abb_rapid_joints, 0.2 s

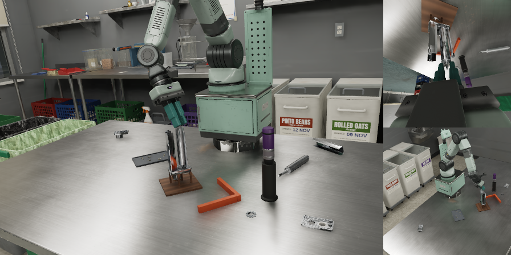R joints 4 28 -11 127 58 41 42, 393 -17 214, 13 46 -88, -96 27 0, 15. Camera 1164 505 480, -81 -50 -29, -50 86 -9
MoveAbsJ [3.9,27.9,-11.5,127.0,57.7,40.9,41.5], vmax, fine, tool0;
g_MoveTo 14.9;

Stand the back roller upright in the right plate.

MoveAbsJ [4.0,27.6,-11.2,128.3,60.5,39.1,42.0], vmax, fine, tool0;
g_MoveTo 4.9;
